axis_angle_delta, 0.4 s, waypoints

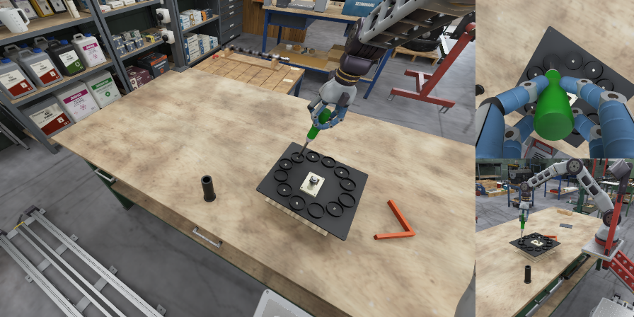R 837 256 275, -1 13 -99, 47 -87 -12, 11, tips 21 -14 144, 18 13 144, -18 4 141, -18 -5 142. Base. Head 30 48. Camera 247 229 685, 58 33 -74, 50 -87 0

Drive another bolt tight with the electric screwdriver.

position: 0.0 0.1 -0.3; rotation: 0.85 0.52 0.04 0.1; gripper: 0.0; thumb: -0.3 2.6 -1.5; index: 0.0 -3.9 -2.6; middle: 0.0 -2.9 -2.2; ring: 0.0 3.1 -2.3
base: 0.0 0.0 0.0
